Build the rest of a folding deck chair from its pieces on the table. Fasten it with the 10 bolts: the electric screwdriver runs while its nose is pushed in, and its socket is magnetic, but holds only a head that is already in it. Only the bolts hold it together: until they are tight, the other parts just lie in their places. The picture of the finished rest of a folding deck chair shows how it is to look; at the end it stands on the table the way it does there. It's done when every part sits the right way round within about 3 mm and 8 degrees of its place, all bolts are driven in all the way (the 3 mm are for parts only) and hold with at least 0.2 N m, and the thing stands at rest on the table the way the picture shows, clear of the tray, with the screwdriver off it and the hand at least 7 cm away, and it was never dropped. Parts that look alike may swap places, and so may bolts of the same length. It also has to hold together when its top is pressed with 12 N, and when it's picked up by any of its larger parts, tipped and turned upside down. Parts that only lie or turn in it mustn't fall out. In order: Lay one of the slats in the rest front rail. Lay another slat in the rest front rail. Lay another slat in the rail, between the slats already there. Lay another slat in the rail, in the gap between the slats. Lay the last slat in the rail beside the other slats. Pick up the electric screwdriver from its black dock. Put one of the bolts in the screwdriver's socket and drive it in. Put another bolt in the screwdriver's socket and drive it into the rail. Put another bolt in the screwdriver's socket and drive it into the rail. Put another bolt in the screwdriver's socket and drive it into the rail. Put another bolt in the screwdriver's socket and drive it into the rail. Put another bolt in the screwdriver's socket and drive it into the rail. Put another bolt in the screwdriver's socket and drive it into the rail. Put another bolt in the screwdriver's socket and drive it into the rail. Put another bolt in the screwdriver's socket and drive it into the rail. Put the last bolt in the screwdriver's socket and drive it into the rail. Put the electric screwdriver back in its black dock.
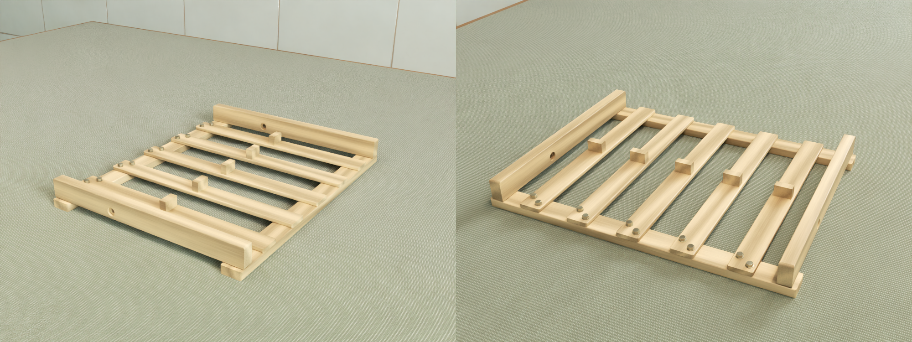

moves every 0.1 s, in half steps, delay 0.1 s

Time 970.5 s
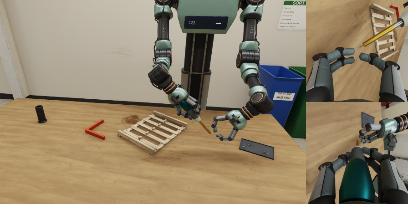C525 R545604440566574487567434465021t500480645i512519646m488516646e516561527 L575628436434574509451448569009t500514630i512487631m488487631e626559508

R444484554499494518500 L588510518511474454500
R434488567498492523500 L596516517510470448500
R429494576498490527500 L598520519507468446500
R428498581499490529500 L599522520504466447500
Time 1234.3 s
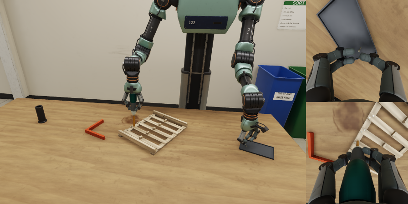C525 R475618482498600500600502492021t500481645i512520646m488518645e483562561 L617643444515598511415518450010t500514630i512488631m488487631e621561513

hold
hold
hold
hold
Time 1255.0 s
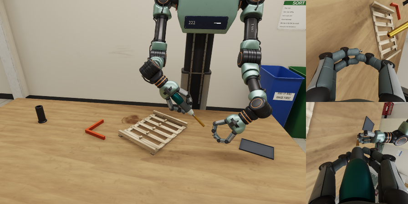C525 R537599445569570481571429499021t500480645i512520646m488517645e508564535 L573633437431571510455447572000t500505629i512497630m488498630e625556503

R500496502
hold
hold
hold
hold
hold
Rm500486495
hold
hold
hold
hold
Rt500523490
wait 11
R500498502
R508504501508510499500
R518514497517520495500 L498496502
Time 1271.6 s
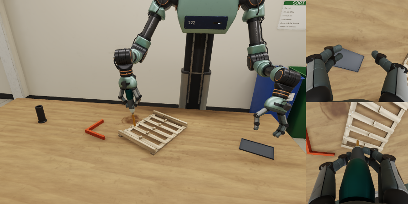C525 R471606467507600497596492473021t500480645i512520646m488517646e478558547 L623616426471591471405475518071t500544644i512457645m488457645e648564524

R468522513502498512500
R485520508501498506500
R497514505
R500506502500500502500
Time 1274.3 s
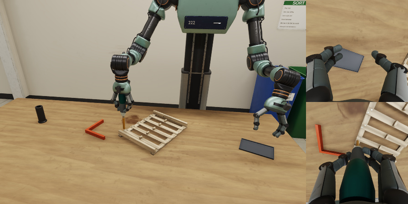C525 R462613469498600500597502475021t500480645i512520646m488517646e478558548 L623616426471591471405475518071t500544644i512457645m488457645e648564524

hold
hold
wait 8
R503498506
R503498508
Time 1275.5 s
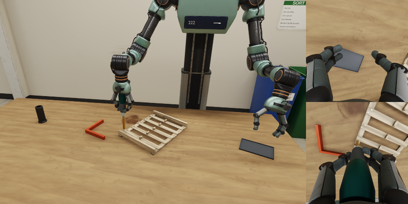C525 R462613469498600500597502475021t500480645i512520646m488517646e478558548 L623616426471591471405475518071t500544644i512457645m488457645e648564524

R503500508
Ri500480492
R503500504
hold
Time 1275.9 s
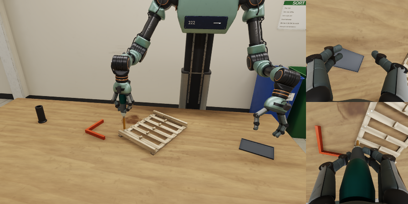C525 R463614470498600500597502475021t500480645i512520646m488517646e478558549 L623616426471591471405475518071t500544644i512457645m488457645e648564524

R503498504
R501496504
hold
R498496502
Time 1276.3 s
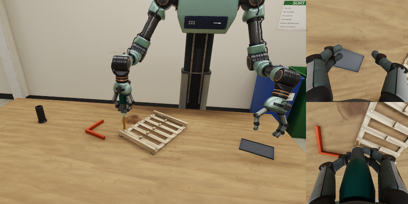C525 R463614471498600500597502475021t500480645i512520646m488517646e478558550 L623616426471591471405475518071t500544644i512457645m488457645e648564524

R500496500
hold
R504496499
R504496501
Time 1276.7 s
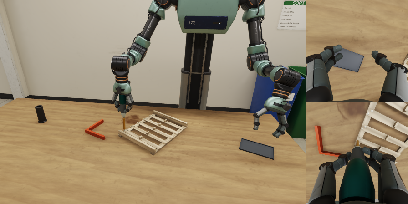C525 R463614470498600500597502475021t500481645i512520646m488517646e478558549 L623616426471591471405475518071t500544644i512457645m488457645e648564524

R503496504
hold
R501498504
R498498502
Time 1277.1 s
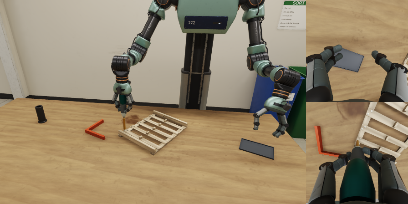C525 R463614470498600500597502475021t500481645i512520646m488517646e478558549 L623616426471591471405475518071t500544644i512457645m488457645e648564524

R500498502
R500498500
R502498502
hold
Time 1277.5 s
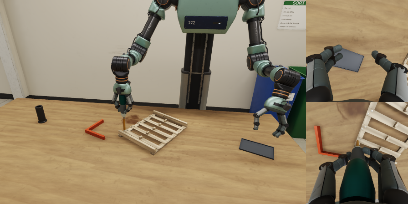C525 R463615470498600500597502475021t500481645i512520646m488517646e478558549 L623616426471591471405475518071t500544644i512457645m488457645e648564524

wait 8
R500500502t500519492i500484494m500489496
R500508502t500514495i500487496m500493498
R502516502t500510497i500490497m500495499
R502520502t500508497i500492497m500497499
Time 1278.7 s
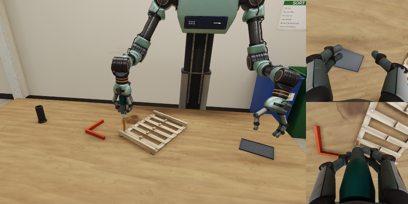C525 R463616470498600500597502475021t500480645i512520646m488518646e479559549 L623616426471591471405475518071t500544644i512457645m488457645e648564524

R500520502t500507498i500493498m500498500 L500498502
Rt500506498i500494498m500499500
Rt500505499
Ri500495499m500499500
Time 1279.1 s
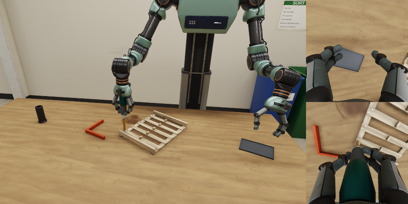C525 R463617470497600500597503475022t500480645i512520646m488518646e479559548 L624615426471591470405475518071t500544644i512457645m488457645e648564524

Rt500504499
R501514506m500499500
Rt500507498i500493498m500498499
R501512506t500514495i500488496m500492497
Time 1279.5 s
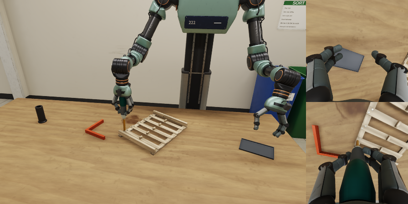C525 R463617470497600500597502475023t500479646i512520646m488518646e480559548 L624616426471591471405475518071t500544644i512457645m488457645e648564524

Rt500522491i500482494m500486495
Rt500523490i500481494m500485495
R501510504t500523490i500481493
hold
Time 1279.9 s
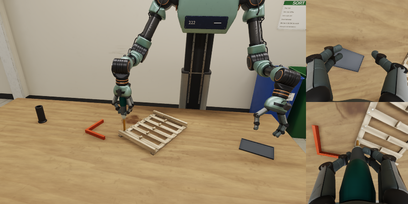C525 R463617470497600500597503476021t500480645i512520646m488517645e480559548 L624616426471591471405475518071t500544644i512457645m488457645e648564524

hold
hold
R501508506
hold
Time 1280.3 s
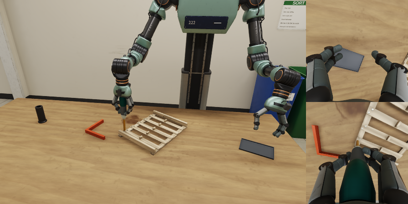C525 R463617470497600500597503475021t500480645i512520646m488517646e480559548 L624616426471591471405475518071t500544644i512457645m488457645e648564524

hold
R501510504
hold
hold
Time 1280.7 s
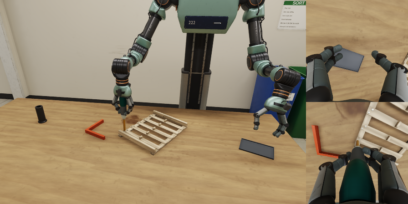C525 R463618470497600500597503475021t500480645i512520646m488517646e480559549 L624615426471591471405475518071t500544644i512457645m488457645e648564524

hold
hold
hold
hold
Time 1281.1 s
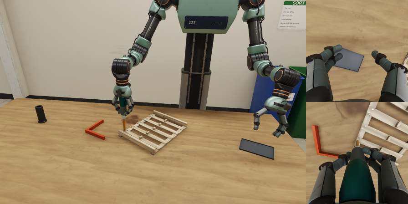C525 R463618470497600500597503475021t500480645i512520646m488517646e480559549 L624616426471591471405475518071t500544644i512457645m488457645e648564524

R501510504
hold
hold
hold
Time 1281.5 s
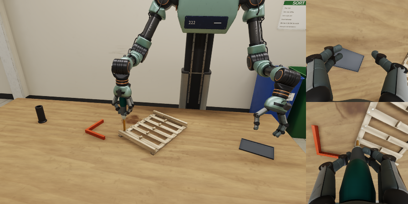C525 R463618470497600500597503475021t500480645i512520646m488517646e480559548 L624615426471591471405475518071t500544644i512457645m488457645e648564524

hold
hold
hold
hold
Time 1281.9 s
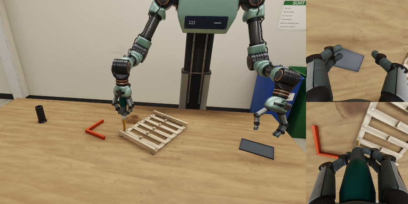C525 R463618470497600500597502475021t500480645i512520646m488517646e480559548 L624616426471591471405475518071t500544644i512457645m488457645e648564524

hold
R501510504
hold
hold
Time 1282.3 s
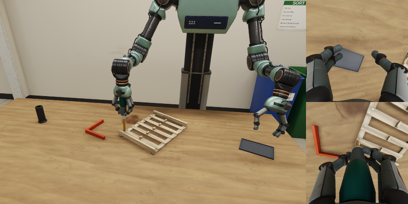C525 R463618470497600500597502475021t500480645i512520646m488517646e480559548 L624615426471591471405475518071t500544644i512457645m488457645e648564524

Ri500481494
hold
hold
Rm500486494
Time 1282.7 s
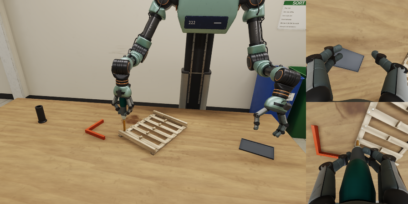C525 R463618470497600500597502475021t500480645i512520646m488517646e480559548 L624615426471591471405475518071t500544644i512457645m488457645e648564524

Rm500485494
hold
Ri500481493
hold
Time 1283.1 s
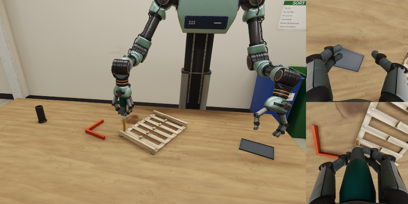C525 R463618470497600500597502476021t500480645i512520646m488517646e480559548 L624615426471591471405475518071t500544644i512457645m488457645e648564524

hold
hold
hold
hold
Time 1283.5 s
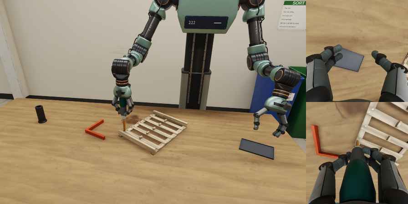C525 R463618470497600500597502475021t500480645i512520646m488517646e480559548 L624615426471591471405475518071t500544644i512457645m488457645e648564524

hold
hold
hold
hold
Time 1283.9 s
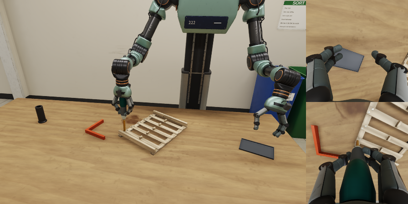C525 R463618470497600500597502475021t500480645i512520646m488517646e480559548 L624615426471591471405475518071t500544644i512457645m488457645e648564524

hold
hold
hold
hold
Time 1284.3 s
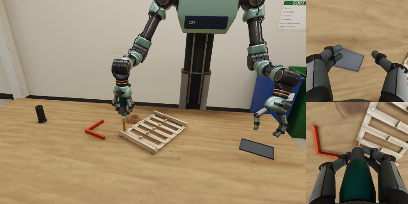C525 R463618470497600500597502475021t500480645i512520646m488517646e480559548 L624615426471591471405475518071t500544644i512457645m488457645e648564524

hold
hold
hold
hold
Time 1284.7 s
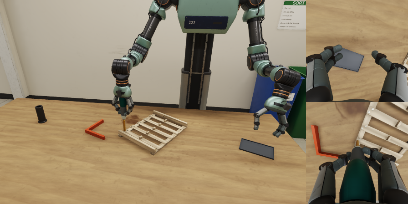C525 R463618470497600500597502475021t500480645i512520646m488517646e480559548 L624615426471591471405475518071t500544644i512457645m488457645e648564524

hold
hold
hold
hold
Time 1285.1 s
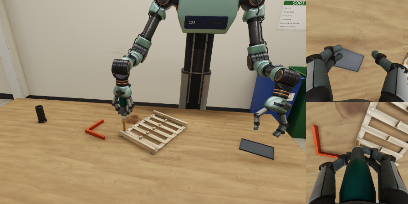C525 R463618470497600500597502475021t500480645i512520646m488517646e480559548 L624615426471591471405475518071t500544644i512457645m488457645e648564524

hold
hold
hold
hold
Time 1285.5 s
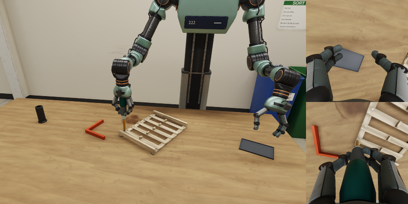C525 R463618470497600500597502475021t500480645i512520646m488517646e480559548 L624615426471591471405475518071t500544644i512457645m488457645e648564524

hold
hold
hold
hold
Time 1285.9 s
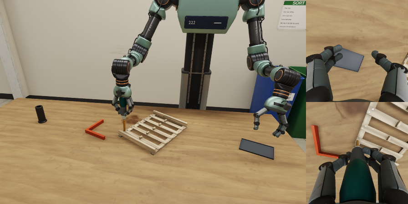C525 R463618470497600500597502475021t500480645i512520646m488517646e480559548 L624615426471591471405475518071t500544644i512457645m488457645e648564524

hold
hold
hold
hold
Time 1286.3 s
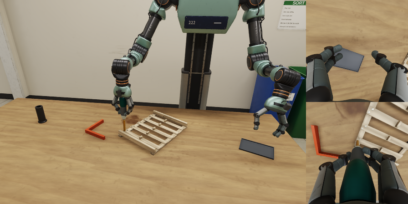C525 R463618470497600500597502475021t500480645i512520646m488517646e480559548 L624615426471591471405475518071t500544644i512457645m488457645e648564524

hold
hold
hold
hold
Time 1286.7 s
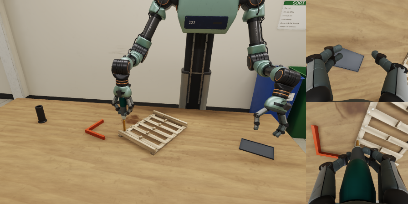C525 R463618470497600500597502475021t500480645i512520646m488517646e480559548 L624615426471591471405475518071t500544644i512457645m488457645e648564524

hold
hold
hold
hold
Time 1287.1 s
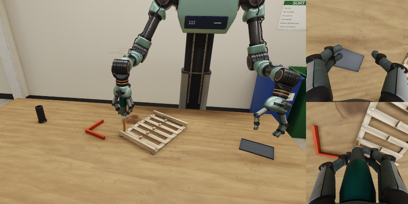C525 R463618470497600500597502475021t500480645i512520646m488517646e480559548 L624615426471591471405475518071t500544644i512457645m488457645e648564524

hold
hold
hold
hold
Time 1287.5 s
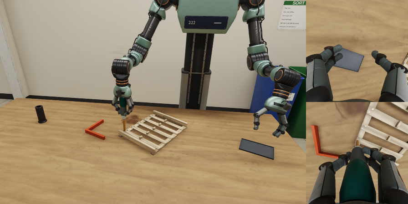C525 R463618470497600500597502475021t500480645i512520646m488517646e480559548 L624615426471591471405475518071t500544644i512457645m488457645e648564524

hold
hold
hold
hold
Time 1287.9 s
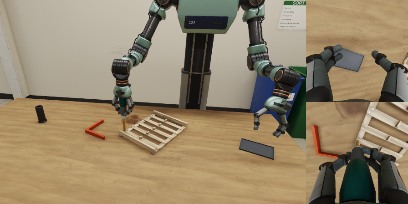C525 R463618470497600500597502475021t500480645i512520646m488517646e480559548 L624615426471591471405475518071t500544644i512457645m488457645e648564524

hold
hold
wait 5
R499504506500500498500
R497498507499500496500
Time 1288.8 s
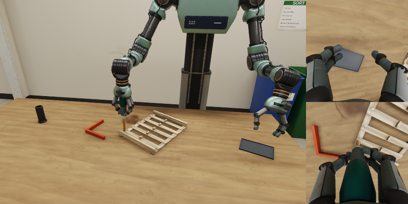C525 R463618470498600500597502475021t500480645i512520646m488517646e480559548 L624615426471591471405475518071t500544644i512457645m488457645e648564524

R489496508496500488500
R476500512495500479500
R466504516493500469500
R462506516490500465500
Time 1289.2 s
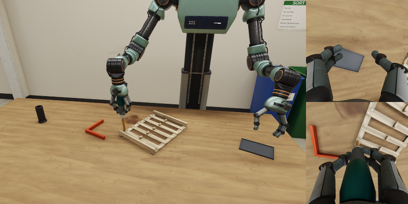C525 R461617471505600498597495476021t500480645i512520646m488517646e474557550 L624616426471591471405475518071t500544644i512457645m488457645e648564524

R460508517490502463500
R460510517490502463500
R462512514490500465500
R468514513493500469500
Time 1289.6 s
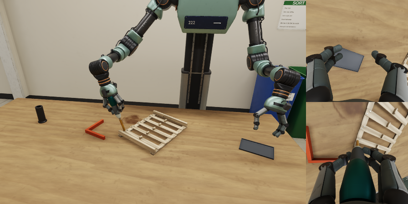C525 R452619473533594490591466477021t500480645i512520646m488517646e464549552 L623615426471591471405475518071t500544644i512457645m488457645e648564524

R475510510494500475500
R483506509495500483500
R493496505496500490500
R499486504499500496500
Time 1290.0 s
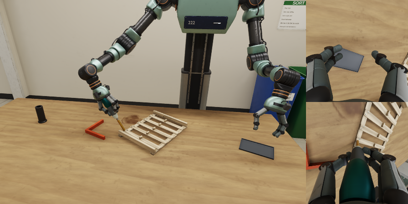C525 R447621475548587485584450479021t500480645i512520646m488517646e461546548 L623615426471591471405475518071t500544644i512457645m488457645e648564524

R501480504
R500480502
R500478502500500500500
R502476502
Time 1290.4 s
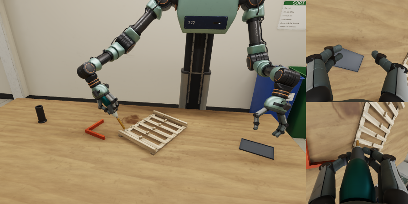C525 R447618475549586485583449479021t500480645i512520646m488517646e460545548 L623615426471591471405475518071t500544644i512457645m488457645e648564524

R502476502
R501478504
R500482502
R502488502
